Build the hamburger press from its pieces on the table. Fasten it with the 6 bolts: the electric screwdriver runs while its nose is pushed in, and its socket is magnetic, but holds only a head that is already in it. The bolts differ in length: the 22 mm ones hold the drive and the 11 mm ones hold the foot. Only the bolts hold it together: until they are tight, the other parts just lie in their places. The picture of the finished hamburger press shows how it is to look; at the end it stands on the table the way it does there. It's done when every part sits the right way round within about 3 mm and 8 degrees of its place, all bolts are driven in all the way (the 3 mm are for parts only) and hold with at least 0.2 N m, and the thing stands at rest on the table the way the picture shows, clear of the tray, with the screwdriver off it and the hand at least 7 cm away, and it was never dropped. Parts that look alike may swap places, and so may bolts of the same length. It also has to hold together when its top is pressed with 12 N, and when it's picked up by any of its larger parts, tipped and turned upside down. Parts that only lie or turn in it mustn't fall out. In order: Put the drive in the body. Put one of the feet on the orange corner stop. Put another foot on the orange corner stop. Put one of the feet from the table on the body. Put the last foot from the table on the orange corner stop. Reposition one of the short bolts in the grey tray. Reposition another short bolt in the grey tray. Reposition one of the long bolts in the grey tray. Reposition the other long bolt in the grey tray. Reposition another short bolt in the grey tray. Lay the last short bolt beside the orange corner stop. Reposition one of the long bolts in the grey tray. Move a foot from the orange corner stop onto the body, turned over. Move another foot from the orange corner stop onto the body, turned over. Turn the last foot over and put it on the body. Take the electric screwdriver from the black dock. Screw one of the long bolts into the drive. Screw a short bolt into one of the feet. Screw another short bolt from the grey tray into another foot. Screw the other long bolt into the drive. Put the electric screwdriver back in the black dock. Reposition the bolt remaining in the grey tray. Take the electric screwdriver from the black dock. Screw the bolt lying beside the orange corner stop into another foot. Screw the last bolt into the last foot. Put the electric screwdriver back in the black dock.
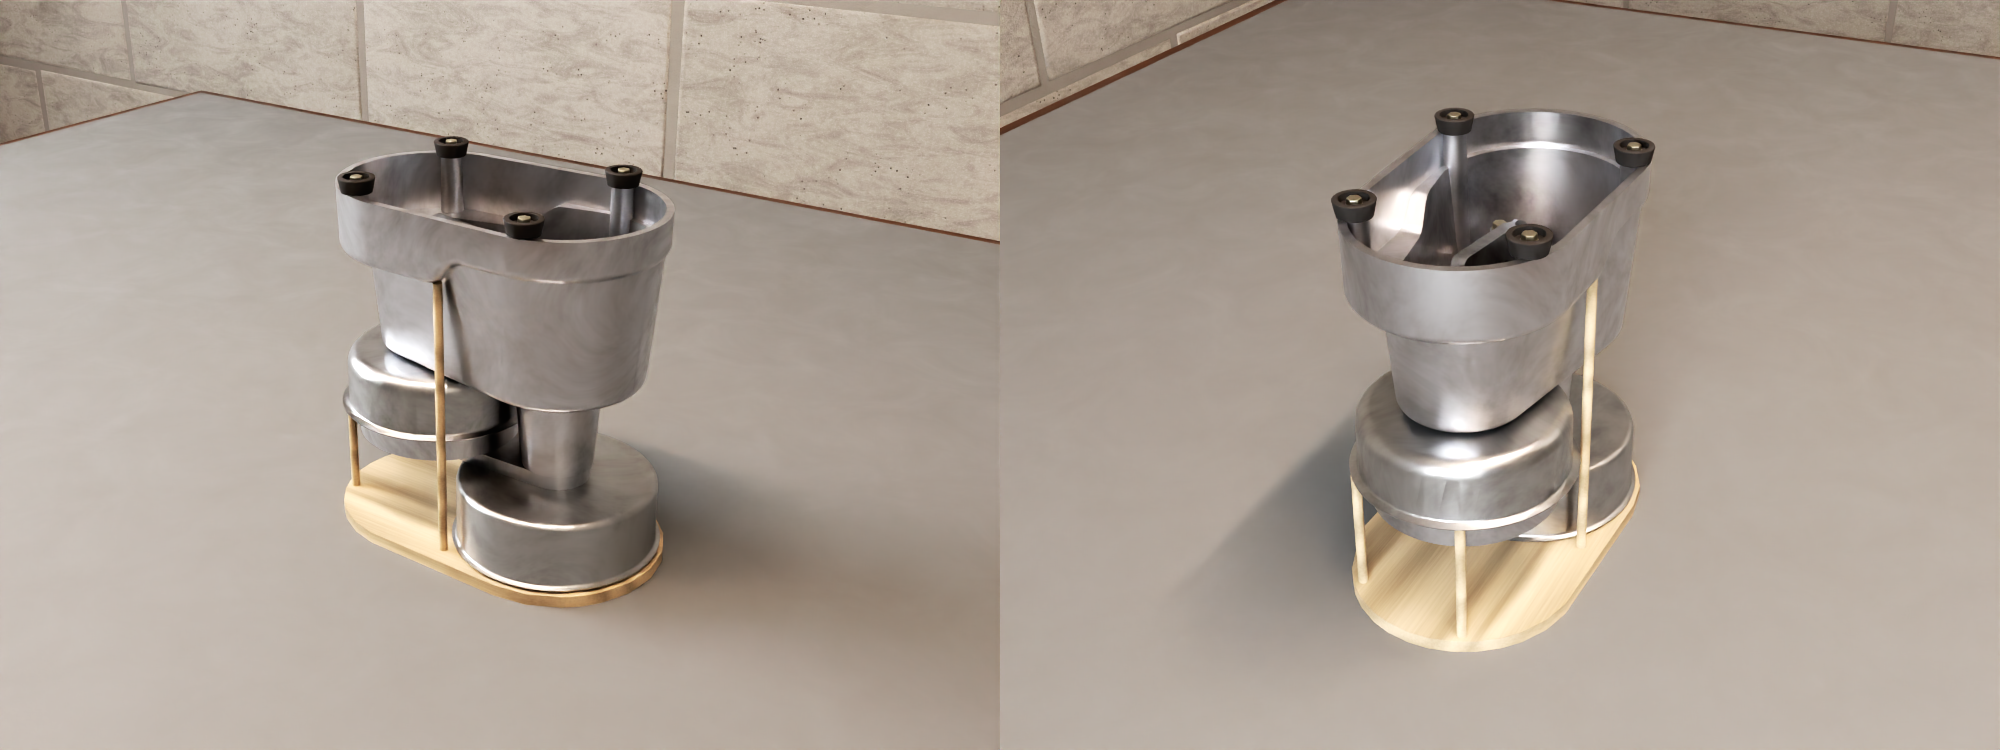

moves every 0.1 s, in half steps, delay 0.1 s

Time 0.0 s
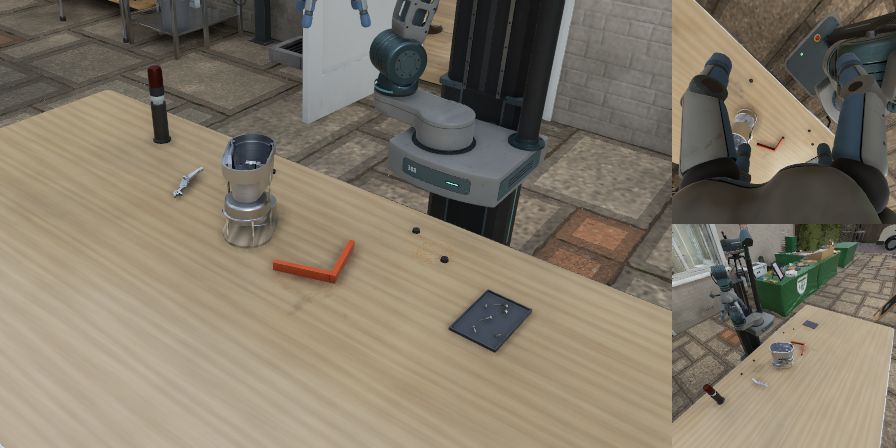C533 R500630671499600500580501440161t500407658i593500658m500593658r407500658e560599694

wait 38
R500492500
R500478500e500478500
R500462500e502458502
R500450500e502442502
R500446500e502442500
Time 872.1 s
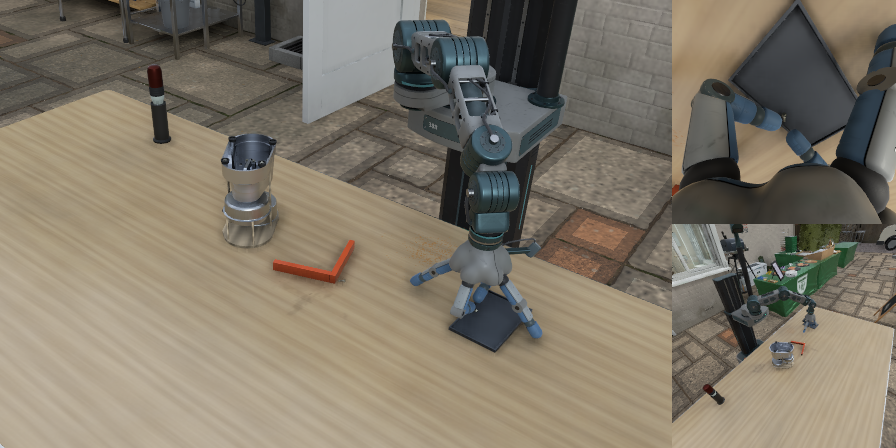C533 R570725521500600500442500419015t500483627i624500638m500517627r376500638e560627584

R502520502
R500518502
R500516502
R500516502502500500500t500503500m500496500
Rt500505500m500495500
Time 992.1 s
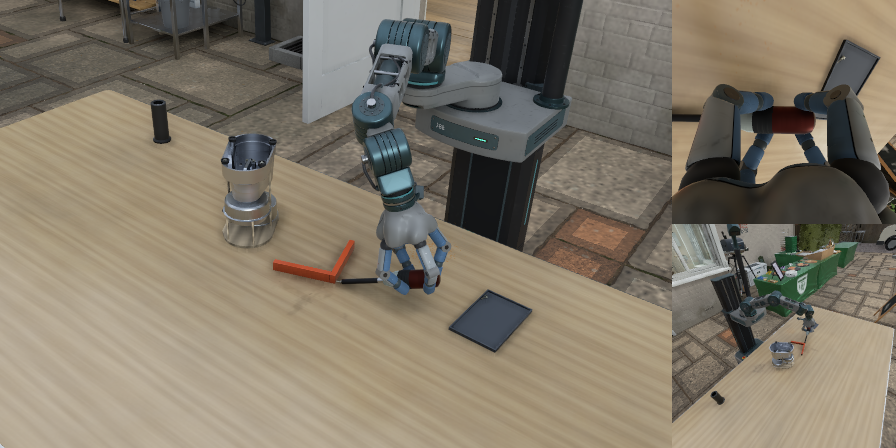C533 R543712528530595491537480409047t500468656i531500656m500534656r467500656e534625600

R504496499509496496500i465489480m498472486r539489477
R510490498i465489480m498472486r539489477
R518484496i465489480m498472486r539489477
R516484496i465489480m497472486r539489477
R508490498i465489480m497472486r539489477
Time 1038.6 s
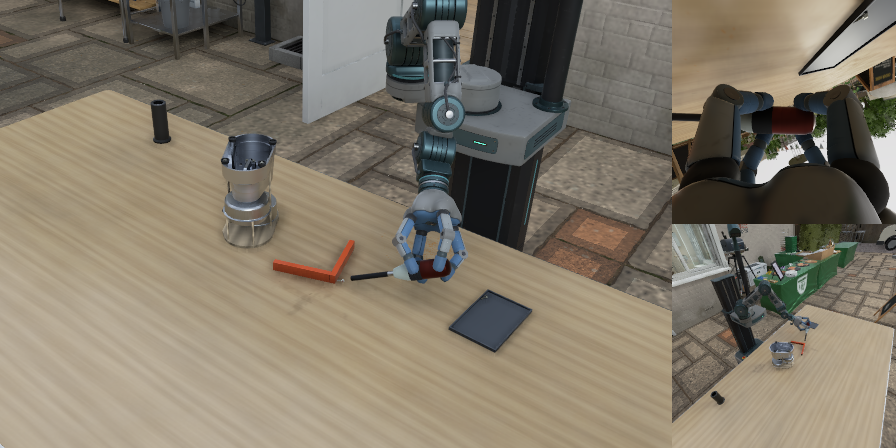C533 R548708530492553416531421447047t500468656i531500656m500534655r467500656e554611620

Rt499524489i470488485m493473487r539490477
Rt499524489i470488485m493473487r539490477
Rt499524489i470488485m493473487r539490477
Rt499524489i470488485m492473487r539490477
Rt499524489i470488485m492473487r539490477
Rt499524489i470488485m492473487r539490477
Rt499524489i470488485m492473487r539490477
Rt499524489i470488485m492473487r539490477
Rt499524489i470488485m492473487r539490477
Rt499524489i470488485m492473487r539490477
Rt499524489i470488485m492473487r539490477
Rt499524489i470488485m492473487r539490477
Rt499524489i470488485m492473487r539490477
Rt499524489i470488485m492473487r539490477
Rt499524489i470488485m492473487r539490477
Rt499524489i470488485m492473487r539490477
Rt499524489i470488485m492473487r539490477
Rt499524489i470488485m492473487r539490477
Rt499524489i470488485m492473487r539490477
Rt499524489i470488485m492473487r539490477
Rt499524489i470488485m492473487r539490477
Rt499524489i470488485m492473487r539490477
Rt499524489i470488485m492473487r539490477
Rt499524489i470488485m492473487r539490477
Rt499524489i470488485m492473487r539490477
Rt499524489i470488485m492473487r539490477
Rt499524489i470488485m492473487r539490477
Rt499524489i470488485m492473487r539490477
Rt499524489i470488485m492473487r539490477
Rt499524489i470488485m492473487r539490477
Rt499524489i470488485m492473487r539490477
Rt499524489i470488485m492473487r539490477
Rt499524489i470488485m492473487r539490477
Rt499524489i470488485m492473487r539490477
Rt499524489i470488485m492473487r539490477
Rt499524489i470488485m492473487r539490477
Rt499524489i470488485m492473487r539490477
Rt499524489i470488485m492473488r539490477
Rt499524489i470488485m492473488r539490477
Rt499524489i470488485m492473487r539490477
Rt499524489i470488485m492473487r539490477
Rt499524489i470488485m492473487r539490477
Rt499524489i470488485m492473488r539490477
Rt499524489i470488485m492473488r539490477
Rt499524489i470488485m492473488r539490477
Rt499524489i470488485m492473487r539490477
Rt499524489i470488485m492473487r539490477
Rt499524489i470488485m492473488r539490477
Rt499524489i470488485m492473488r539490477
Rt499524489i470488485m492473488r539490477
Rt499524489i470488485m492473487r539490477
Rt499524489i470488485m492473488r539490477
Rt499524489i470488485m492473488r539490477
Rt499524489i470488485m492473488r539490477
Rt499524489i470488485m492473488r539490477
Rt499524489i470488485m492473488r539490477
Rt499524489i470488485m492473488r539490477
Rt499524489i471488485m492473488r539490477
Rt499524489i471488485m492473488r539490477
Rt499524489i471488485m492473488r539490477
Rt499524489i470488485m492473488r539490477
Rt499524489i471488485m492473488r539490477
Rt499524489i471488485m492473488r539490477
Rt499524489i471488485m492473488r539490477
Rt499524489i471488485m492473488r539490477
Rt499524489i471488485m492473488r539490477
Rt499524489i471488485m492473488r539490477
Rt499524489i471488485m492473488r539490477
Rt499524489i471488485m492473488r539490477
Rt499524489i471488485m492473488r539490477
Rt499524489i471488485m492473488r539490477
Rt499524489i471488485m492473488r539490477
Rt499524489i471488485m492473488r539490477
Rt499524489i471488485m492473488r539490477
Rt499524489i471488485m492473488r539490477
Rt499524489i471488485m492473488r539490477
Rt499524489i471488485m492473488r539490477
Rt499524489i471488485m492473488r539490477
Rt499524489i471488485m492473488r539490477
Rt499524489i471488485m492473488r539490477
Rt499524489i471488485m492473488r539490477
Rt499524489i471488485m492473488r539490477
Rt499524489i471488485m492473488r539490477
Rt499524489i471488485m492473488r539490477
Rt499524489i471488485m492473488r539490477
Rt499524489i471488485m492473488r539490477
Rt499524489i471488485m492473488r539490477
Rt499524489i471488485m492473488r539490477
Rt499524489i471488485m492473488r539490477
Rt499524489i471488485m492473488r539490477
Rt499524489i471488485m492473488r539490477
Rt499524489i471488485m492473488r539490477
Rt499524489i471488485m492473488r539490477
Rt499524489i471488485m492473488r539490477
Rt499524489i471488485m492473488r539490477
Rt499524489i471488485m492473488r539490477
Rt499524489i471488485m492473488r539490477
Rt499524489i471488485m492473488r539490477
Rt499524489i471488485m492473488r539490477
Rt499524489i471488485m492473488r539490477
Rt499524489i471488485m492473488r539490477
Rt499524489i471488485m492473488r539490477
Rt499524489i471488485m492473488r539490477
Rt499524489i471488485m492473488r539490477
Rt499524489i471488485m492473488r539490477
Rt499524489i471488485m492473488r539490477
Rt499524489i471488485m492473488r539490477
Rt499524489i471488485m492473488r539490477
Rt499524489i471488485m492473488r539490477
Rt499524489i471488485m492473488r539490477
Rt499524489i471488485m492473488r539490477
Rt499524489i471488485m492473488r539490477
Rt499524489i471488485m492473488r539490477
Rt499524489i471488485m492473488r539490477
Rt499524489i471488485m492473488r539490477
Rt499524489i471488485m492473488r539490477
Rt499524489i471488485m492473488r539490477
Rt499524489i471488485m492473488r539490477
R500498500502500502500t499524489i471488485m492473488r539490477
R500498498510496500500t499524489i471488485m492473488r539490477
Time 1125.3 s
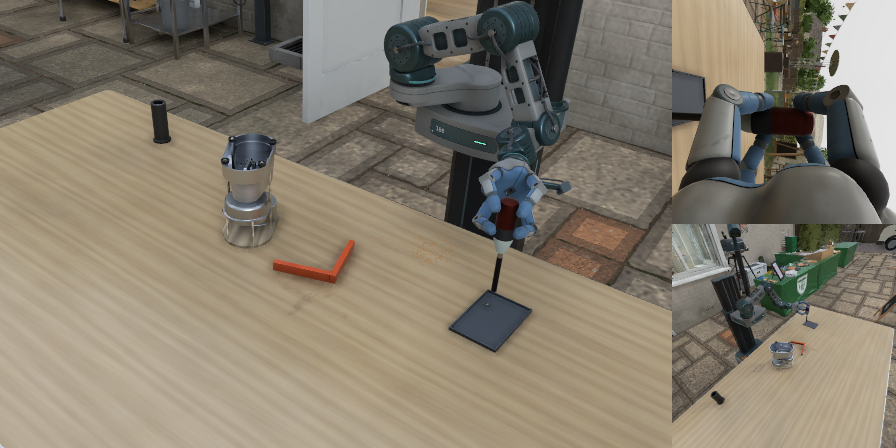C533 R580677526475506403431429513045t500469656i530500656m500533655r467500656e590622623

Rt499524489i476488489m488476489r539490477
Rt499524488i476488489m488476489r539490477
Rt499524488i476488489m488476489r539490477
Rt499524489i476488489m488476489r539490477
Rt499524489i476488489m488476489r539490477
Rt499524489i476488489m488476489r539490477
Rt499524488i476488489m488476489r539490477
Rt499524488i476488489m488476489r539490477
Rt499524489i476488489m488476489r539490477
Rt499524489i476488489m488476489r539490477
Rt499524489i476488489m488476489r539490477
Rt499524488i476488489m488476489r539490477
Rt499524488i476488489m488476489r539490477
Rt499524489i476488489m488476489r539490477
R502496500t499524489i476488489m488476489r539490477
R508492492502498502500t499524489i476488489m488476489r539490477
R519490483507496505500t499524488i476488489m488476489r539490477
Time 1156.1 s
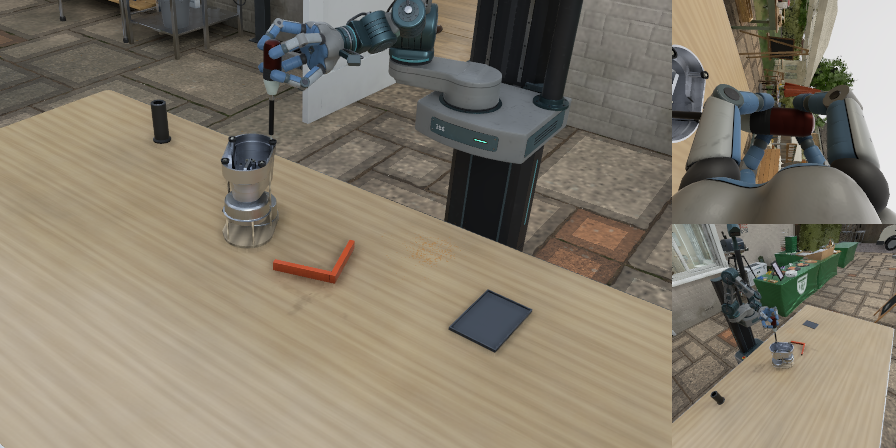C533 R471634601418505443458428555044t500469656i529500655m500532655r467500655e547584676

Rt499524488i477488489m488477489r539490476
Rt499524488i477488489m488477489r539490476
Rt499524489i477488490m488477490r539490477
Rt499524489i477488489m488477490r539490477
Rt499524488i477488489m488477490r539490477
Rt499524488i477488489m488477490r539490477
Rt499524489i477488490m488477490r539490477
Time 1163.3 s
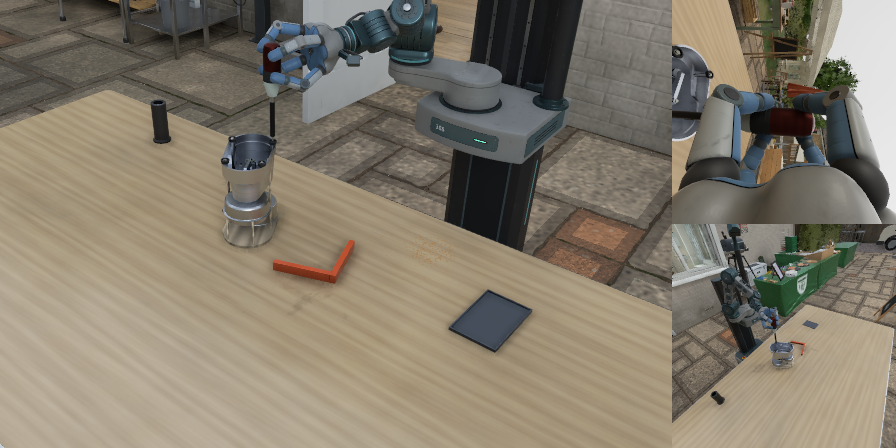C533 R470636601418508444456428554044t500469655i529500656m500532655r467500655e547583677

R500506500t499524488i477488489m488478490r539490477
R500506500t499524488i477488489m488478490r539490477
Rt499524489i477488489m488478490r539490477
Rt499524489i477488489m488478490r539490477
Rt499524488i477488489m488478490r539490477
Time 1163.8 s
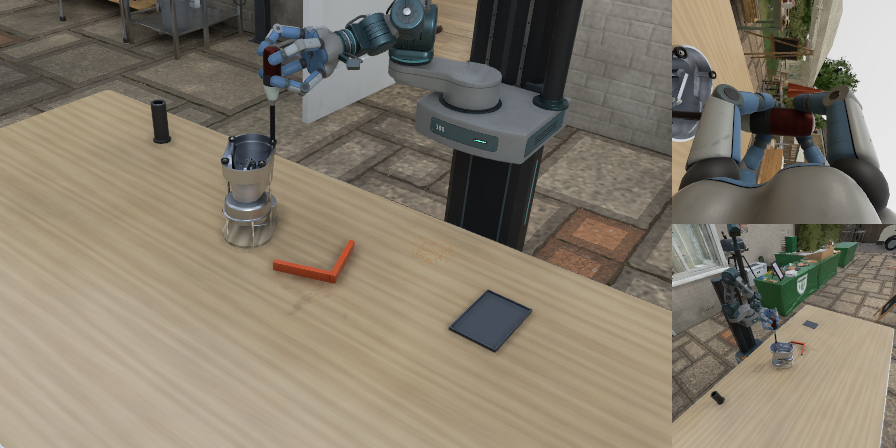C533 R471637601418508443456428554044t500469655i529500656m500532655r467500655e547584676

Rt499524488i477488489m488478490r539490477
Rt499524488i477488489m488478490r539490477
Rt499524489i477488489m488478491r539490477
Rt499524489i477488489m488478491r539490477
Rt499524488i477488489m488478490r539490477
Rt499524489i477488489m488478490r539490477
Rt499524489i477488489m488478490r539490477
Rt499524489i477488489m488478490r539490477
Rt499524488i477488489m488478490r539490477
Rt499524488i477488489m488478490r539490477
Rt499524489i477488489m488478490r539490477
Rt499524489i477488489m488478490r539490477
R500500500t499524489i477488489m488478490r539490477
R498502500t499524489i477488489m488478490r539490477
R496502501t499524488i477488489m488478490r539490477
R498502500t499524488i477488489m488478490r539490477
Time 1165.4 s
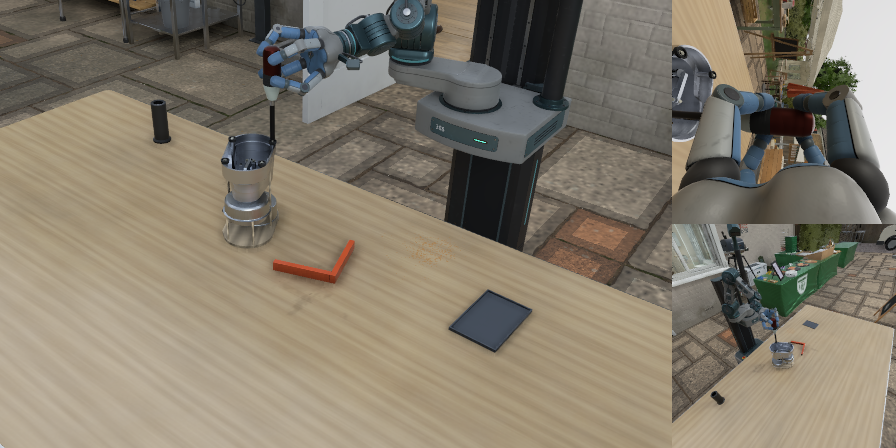C533 R470638601418508443456428554044t500469655i529500656m500532655r467500655e547584676

R502500498t499524489i477488489m488478490r539490477
R504500499t499524489i477488489m488478490r539490477
R504500501t499524489i477488489m488478490r539490477
R503500505t499524489i477488489m488478490r539490477
R499500504t499524488i477488489m488478490r539490477
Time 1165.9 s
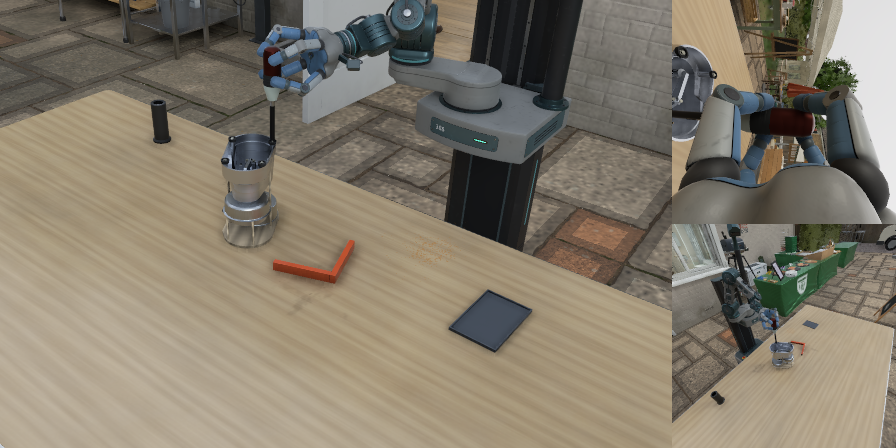C533 R471638601418508444456428554044t500469656i529500655m500532655r467500655e547584675

R496500501t499524488i477488489m488478490r539490477
R496500499t499524488i477488489m488478490r539490476
R497500497t499524488i477488489m488478490r539490476
R502500498t499524489i477488489m488478490r539490477
R504500499500500500500t499524489i477488489m488478490r539490477
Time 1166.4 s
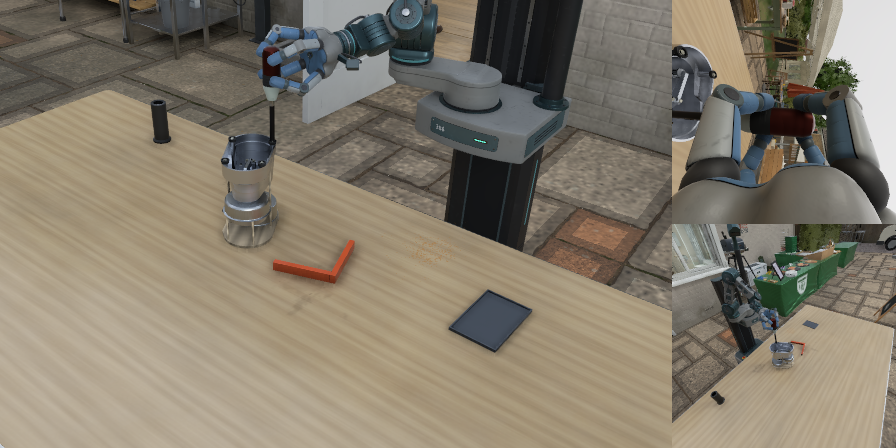C533 R470638601418508443456428554044t500469655i529500655m500532655r467500655e547584676

Rt499524489i477488489m488478490r539490477
R500500502t499524488i477488489m488478490r539490477
R498500502t499524488i477488489m488478490r539490477
R498500500t499524488i477488489m488478490r539490476
R496500499t499524488i477488489m488478490r539490476
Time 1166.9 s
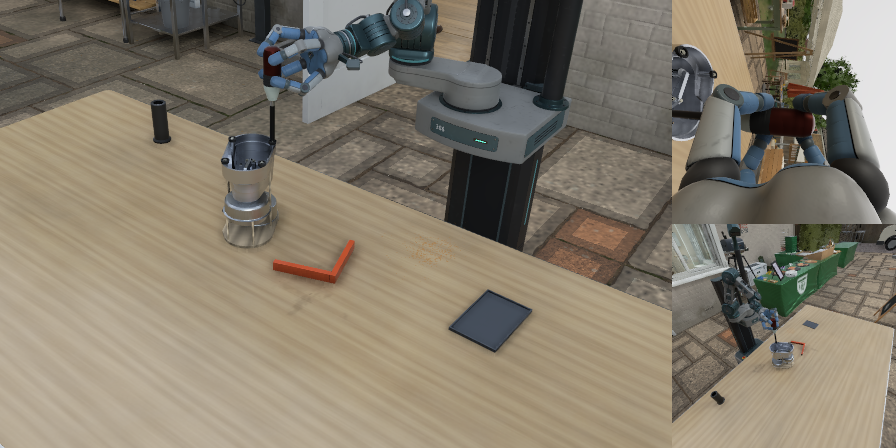C533 R470638601418508443456428554044t500469655i529500655m500532655r467500655e547584676

R498502498t499524489i477488489m488478490r539490477
R500502498t499524489i477488489m488478490r539490477
Rt499524489i477488489m488478490r539490477
R500502500t499524489i477488489m488478490r539490477
Rt499524489i477488489m488478490r539490477
Rt499524488i477488489m488478490r539490477
R500502500t499524488i477488489m488478490r539490477
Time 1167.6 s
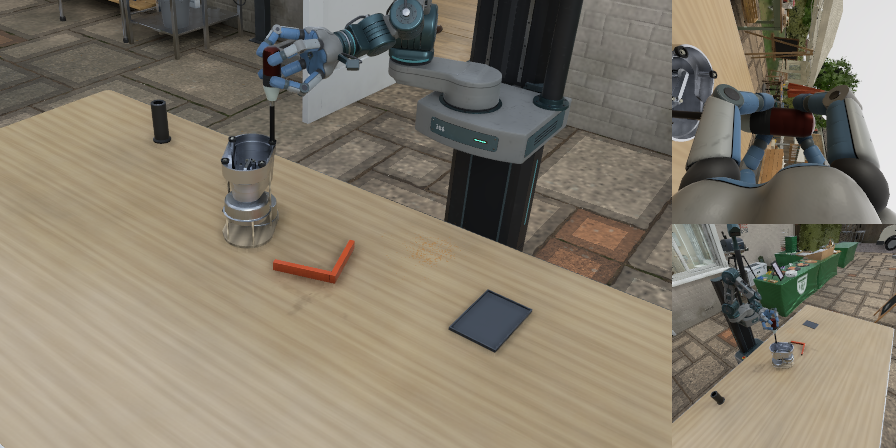C533 R470638601418508443456428554044t500469655i529500655m500532655r467500655e547584676

Rt499524489i477488489m488478490r539490477
Rt499524489i477488489m488478490r539490477
Rt499524489i477488489m488478490r539490477
Rt499524488i477488489m488478490r539490476
Rt499524488i477488489m488478490r539490476
Rt499524489i477488489m488478490r539490477
Rt499524489i477488489m488478490r539490477
Rt499524489i477488489m488478490r539490477
Rt499524488i477488489m488478490r539490476
Rt499524488i477488489m488478490r539490476
Rt499524489i477488489m488478490r539490477
Rt499524489i477488489m488478490r539490477
Rt499524489i477488489m488478490r539490477
R500504498t499524488i477488489m488478490r539490476
R500508498t499524488i477488489m488478490r539490476
R500510498t499524489i477488489m488478490r539490477
Rt499524489i477488489m488478490r539490477
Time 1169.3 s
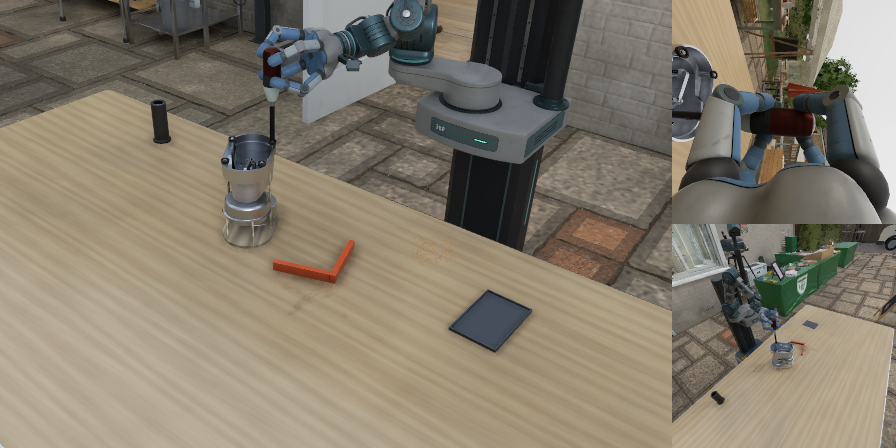C533 R470638601418508444456428554044t500469655i529500655m500532655r468500655e547584675

Rt499524489i477488489m488478490r539490477
Rt499524489i477488489m488478490r539490477
Rt499524489i477488489m488478490r539490477
R500506500t499524489i477488489m488478490r539490477
Rt499524489i477488489m488478490r539490477
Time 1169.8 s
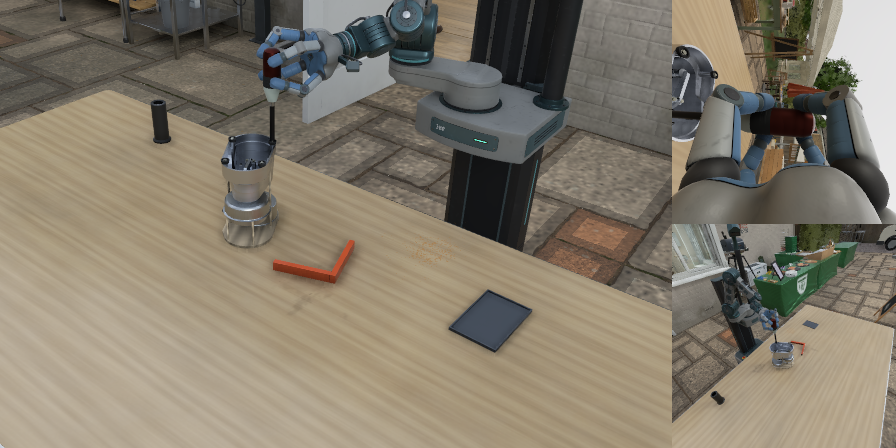C533 R470639601418508444456428554044t500469655i529500655m500532655r468500655e546585675

Rt499524489i477488489m488478490r539490477
R498506500t499524488i477488489m488478490r539490476
R498508500t499524488i477488489m488478490r539490476
Rt499524489i477488489m488478490r539490477
Rt499524489i477488489m488478490r539490477
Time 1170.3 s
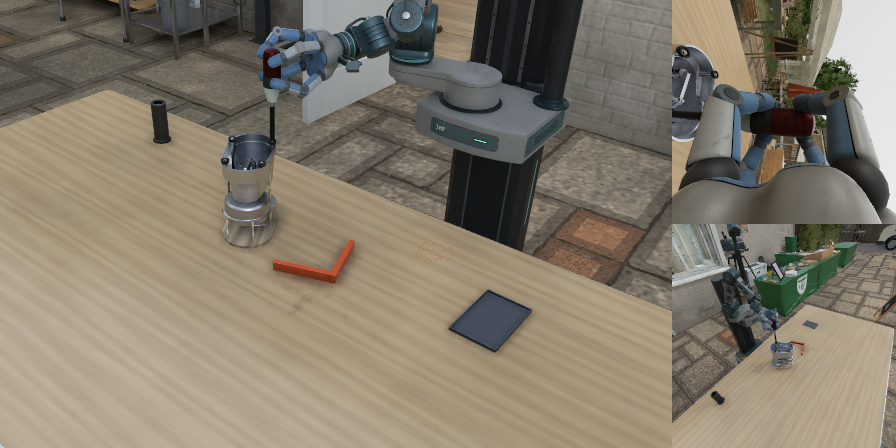C533 R470639601418508443456428554044t500469655i529500655m500532655r468500655e546585674

Rt499524489i477488489m488478490r539490477
Rt499524489i477488489m488478490r539490477
Rt499524489i477488489m488478490r539490477
R500508498t499524489i477488489m488478490r539490477
Rt499524489i477488489m488478490r539490477
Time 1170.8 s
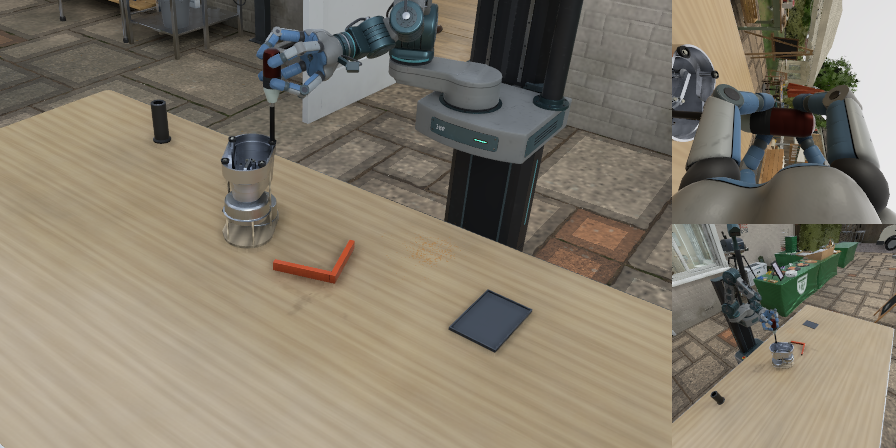C533 R470639601418508443456428554044t500469655i529500655m500532655r468500655e546585674

Rt499524489i477488489m488478490r539490477
Rt499524489i477488489m488478490r539490477
Rt499524489i477488489m488478490r539490477
R498508500t499524489i477488489m488478490r539490477
Rt499524489i477488489m488478490r539490477
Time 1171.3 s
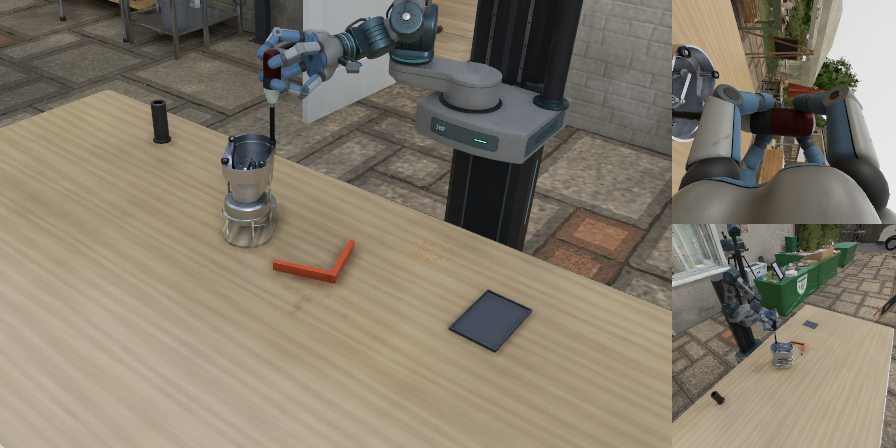C533 R470639601418508443456428554043t500469655i529500655m500532655r468500655e546585674

Rt499524489i477488489m488478490r539490477
R500508500t499524489i477488489m488478490r539490477
Rt499524489i477488489m488478490r539490477
Rt499524489i477488489m488478490r539490477
Rt499524488i477488489m488478490r539490476
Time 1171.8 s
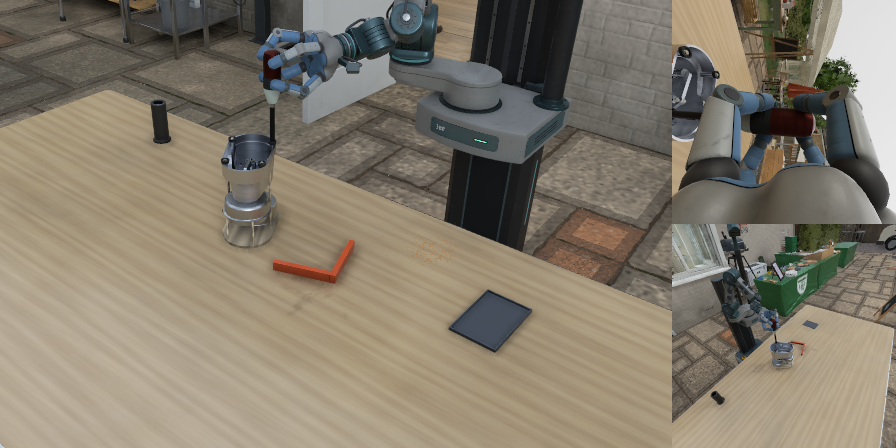C533 R470640601418508443456428554043t500469655i529500655m500532655r468500655e546585674

R500508498t499524488i477488489m488478490r539490476
Rt499524489i477488489m488478490r539490477
Rt499524489i477488489m488478490r539490477
Rt499524489i477488489m488478490r539490477
R498508500t499524489i477488489m488478490r539490477
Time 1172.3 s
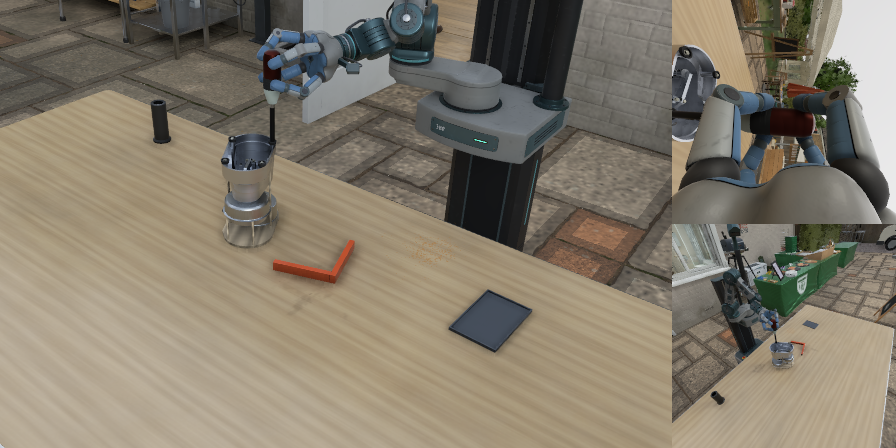C533 R470640601418508443456428554043t500469655i529500655m500532655r468500655e546585673

Rt499524489i477488489m488478490r539490477
Rt499524489i477488489m488478490r539490477
R500508500t499524489i477488489m488478490r539490477
Rt499524489i477488489m488478490r539490477
R498510502t499523489i479488490m488477490r539490476
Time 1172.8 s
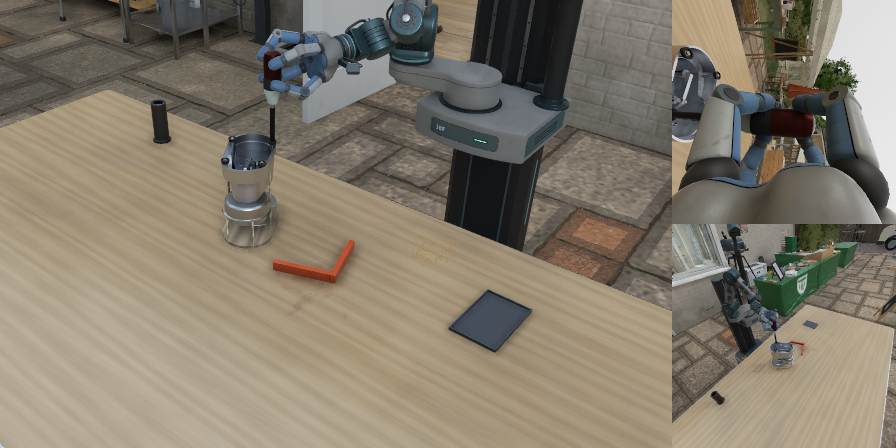C533 R470640601418508443455428554043t500470655i528500655m500532655r467500656e546585673

Rt499524489i479488490m488478490r539490476
R498500498500500500500t499524489i479488490m488478490r539490476
Rt499524489i479488490m488478490r539490477
Rt499524489i478488489m488478490r539490476
Rt499524489i478488489m488478490r539490476
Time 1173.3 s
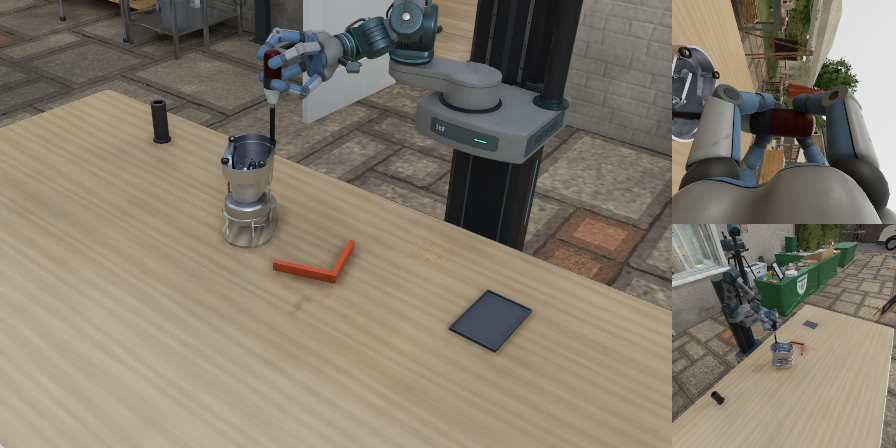C533 R470639601418508443455429554043t500470655i528500655m500531655r468500655e546585674

Rt499524489i478488489m488478490r539490476
Rt499524489i479488489m488478490r539490476
Rt499524489i479488489m488478490r539490476
Rt499524489i479488489m488478490r539490476
Rt499524489i478488490m488478491r539490477
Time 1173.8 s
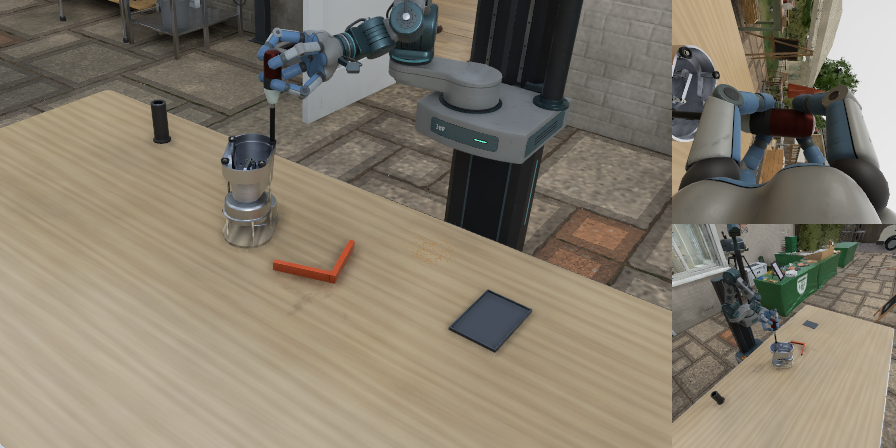C533 R470639601418508443455429554043t500470655i528500655m500531655r468500655e546585674

Rt499524489i479488490m488478491r539490477
Rt499524489i479488489m488478490r539490476
R498500500t499524489i479488489m488478490r539490476
R500496500t499524489i478488489m488478490r539490476
R500490500t499524489i479488489m488478490r539490476
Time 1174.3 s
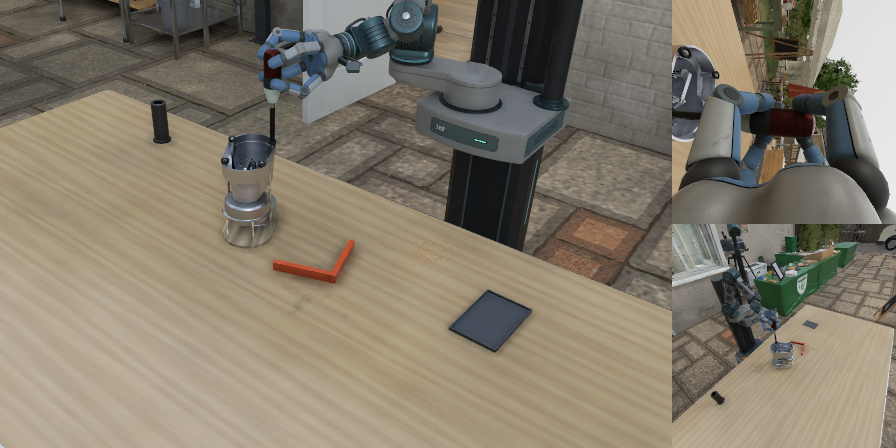C533 R470639601418508443455429554043t500469655i528500655m500531655r467500655e546585674

R500484498t499524489i479488489m488478490r539490476
R500476498t499524489i479488490m488479491r539490477
R500476500t499524489i479488490m488479491r539490477
R500480502t499524488i482488491m488482491r539490476
R500482500t499524488i482488491m488482491r539490476
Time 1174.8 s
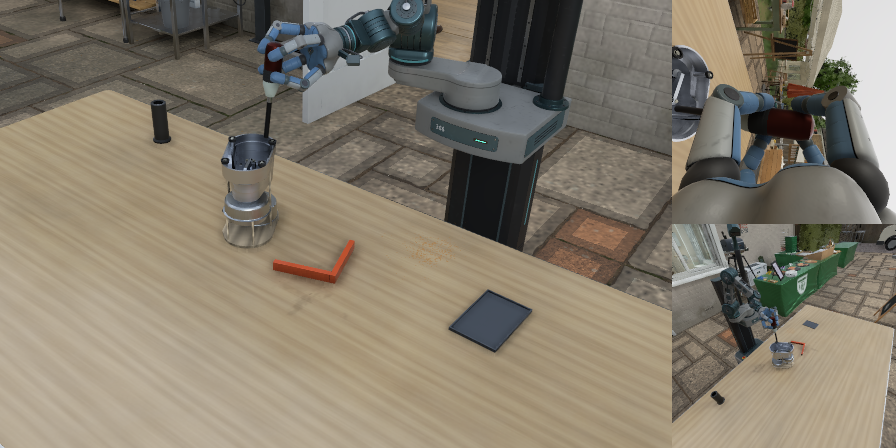C533 R470635601418508443456428554041t500469655i526500654m500529654r467500655e547583678

R500488500t499524489i482488492m488482492r539490477
Rt499524489i482488492m488482492r539490477
Rt499524489i482488492m488482492r539490477
Rt499524488i482488491m488482492r539490476
Rt499524488i482488491m488482492r539490476
Rt499524488i482488491m488482492r539490476
Rt499524488i482488491m488482492r539490476
Rt499524488i482488491m488482492r539490476
Rt499524489i482488492m488482492r539490476
Rt499524489i482488492m488482492r539490476
Rt499524488i482488491m488482492r539490476
Rt499524488i482488491m488482492r539490476
Rt499524488i482488491m488482492r539490476
Rt499524488i482488492m488482492r539490476
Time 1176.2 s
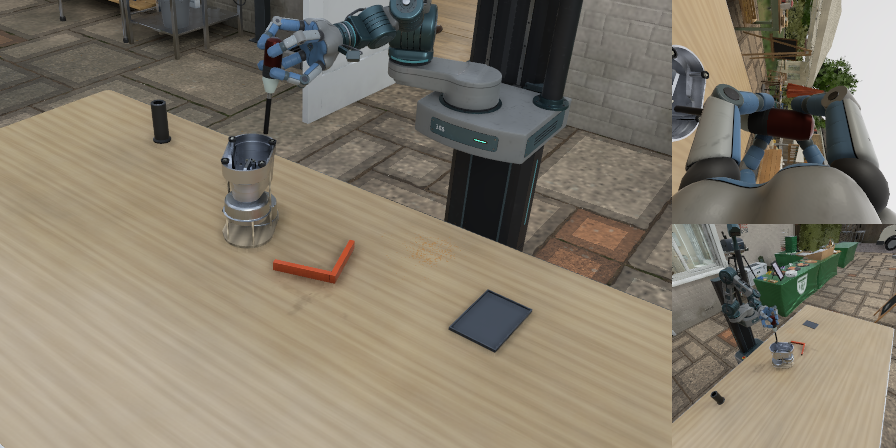C533 R470633601418508443456428554041t500469655i526500655m500529654r468500655e547583680

Rt499524488i482488492m488482492r539490476
Rt499524488i482488492m488482492r539490476
Rt499524488i482488491m488482492r539490476
Rt499524488i482488491m488482492r539490476
Rt499524488i482488492m488482492r539490476
Rt499524488i482488492m488482492r539490476
Rt499524488i482488492m488482492r539490476
Rt499524488i482488492m488482492r539490476
Rt499524488i482488492m488482492r539490476
Rt499524488i482488492m488482492r539490476
Rt499525488i482488491m488482492r539490476
Rt499525488i482488491m488482492r539490476
Rt499525488i482488492m488482492r539490476
Rt499525488i482488492m488482492r539490476
Rt499525488i482488492m488482492r539490476
Rt499525488i482488492m488482492r539490476
Rt499525488i482488492m488482492r539490476
Rt499525488i482488492m488482492r539490476
Rt499525488i482488492m488482492r539490476
Rt499525488i482488491m488482492r539490476
Rt499525488i482488491m488482492r539490476
Rt499525488i482488492m488482492r539490476
Rt499525488i482488492m488482492r539490476
Rt499525488i482488492m488482492r539490476
Rt499525488i482488491m488482492r539490476
Rt499525488i482488491m488482492r539490476
Rt499525488i482488491m488482492r539490476
Rt499525488i482488492m488482492r539490476
Rt499525488i483488492m488482492r539490476
Rt499525488i483488492m488482492r539490476
Rt499525488i482488492m488482493r539490476
Rt499525488i482488492m488482493r539490476
Rt499525488i482488492m488482492r539490476
Rt499525488i482488492m488482492r539490476
Rt499525488i482488492m488482492r539490476
Rt499525488i482488491m488482492r539490476
Rt499525488i482488491m488482492r539490476
Rt499525488i482488491m488482492r539490476
Rt499525488i482488492m488482492r539490476
Rt499525488i482488492m488482492r539490476
Rt499525488i482488492m488482492r539490476
Rt499525488i482488491m488482492r539490476
Rt499525488i482488491m488482492r539490476
Rt499525488i482488491m488482492r539490476
Rt499525488i482488492m488482492r539490476
Rt499525488i482488492m488482492r539490476
Rt499525488i482488492m488482492r539490476
Rt499525488i482488491m488482492r539490476
Rt499525488i482488491m488482492r539490476
Rt499525488i482488491m488482492r539490476
Rt499525488i482488492m488482492r539490476
Rt499525488i482488492m488482492r539490476
Rt499525488i482488492m488482492r539490476
Rt499525488i482488491m488482492r539490476
Rt499525488i482488491m488482492r539490476
Rt499525488i482488491m488482492r539490476
Rt499525488i482488492m488482492r539490476
Rt499525488i482488492m488482492r539490476
Rt499525488i482488492m488482492r539490476
Rt499525488i482488491m488482492r539490476
Rt499525488i482488491m488482492r539490476
Rt499525488i482488491m488482492r539490476
Rt499525488i482488492m488482492r539490476
Rt499525488i483488492m488482492r539490476
Rt499525488i482488492m488482492r539490476
Rt499525488i482488492m488482492r539490476
Rt499525488i482488492m488482492r539490476
Rt499525488i482488491m488482492r539490476
Rt499525488i482488491m488482492r539490476
Rt499525488i482488491m488482492r539490476
Rt499525488i482488492m488482492r539490476
Rt499525488i483488492m488482492r539490476
Rt499525488i483488491m488482492r539490476
Rt499525488i482488491m488482492r539490476
Rt499525488i482488492m488482492r539490476
Rt499525488i483488492m488482492r539490476
Rt499525488i483488492m488482492r539490476
Rt499525488i483488492m488482492r539490476
Rt499525488i483488492m488482492r539490476
Rt499525488i483488492m488482492r539490476
Rt499525488i483488492m488482492r539490476
Rt499525488i483488492m488482492r539490476
Rt499525488i483488492m488482492r539490476
Rt499525488i483488492m488482492r539490476
Rt499525488i483488492m488482492r539490476
Rt499525488i483488492m488482492r539490476
Rt499525488i483488492m488482492r539490476
Rt499525488i483488492m488482492r539490476
Rt499525488i483488492m488482492r539490476
Rt499525488i483488492m488482492r539490476
Rt499525488i483488492m488482492r539490476
Rt499525488i483488492m488482492r539490476
Rt499525488i483488492m488482492r539490476
Rt499525488i483488492m488482492r539490476
Rt499525488i483488492m488482492r539490476
Rt499525488i483488492m488482492r539490476
R500492502t499525488i483488492m488482492r539490476
R497478505t499525488i483488492m488482492r539490476
R489466515502502500500t499525488i483488492m488482492r539490476
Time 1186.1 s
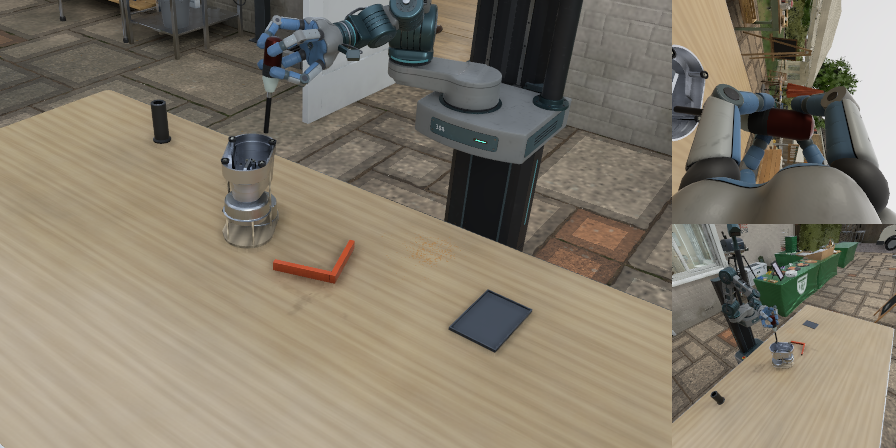C533 R470632601418508443456428554041t500469655i526500655m500529654r468500655e547583680

R473458535502504500500t499525488i483488492m488482492r539490476
R457462553500506498500t499525488i483488492m488482492r539490476
R442474571500508498500t499525488i483488492m488482492r539490476
R433486577502512498500t499525488i483488492m488482492r539490476
R428496580502514498500t499525488i483488492m488482492r539490476
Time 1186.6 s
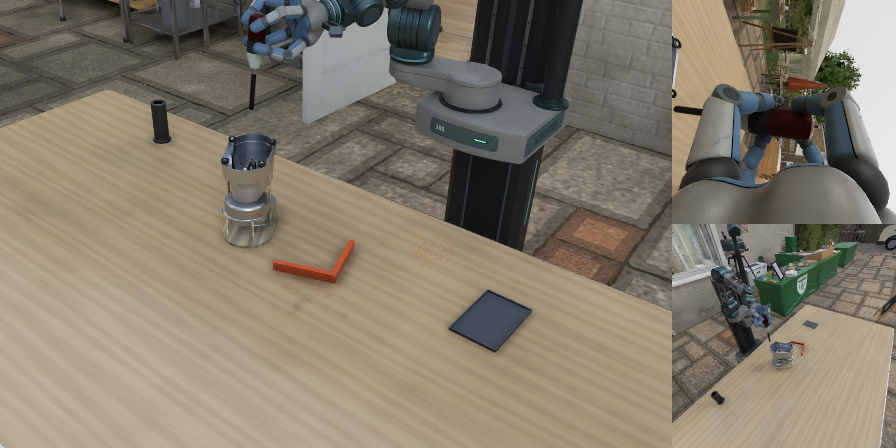C533 R460624614415509448458429556041t500469655i526500655m500529654r468500655e549580693

R426502579502516498500t499525488i483488492m488482492r539490476
R428506578502516498500t499525488i483488492m488482492r539490476
R429510578503518495500t499525488i483488492m488482492r539490476
R428514578503520495500t499525488i483488492m488482492r539490476
R427516576502520498500t499525488i483488492m488482492r539490476
